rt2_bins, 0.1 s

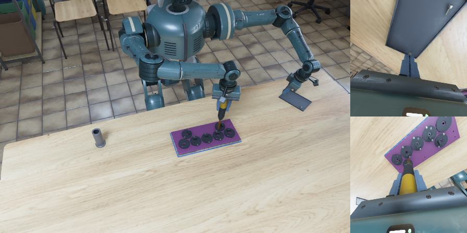R 414 88 179, 0 1 -100, -42 -91 -1, 30. L 295 538 36, -24 -17 -96, 66 -75 -3, 2. Base. Camera 1074 -352 1031, -61 20 -77, 31 95 1

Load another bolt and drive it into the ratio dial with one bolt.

0 128 128 127 128 128 128 255 131 122 129 131 131 153 255 128 128 128
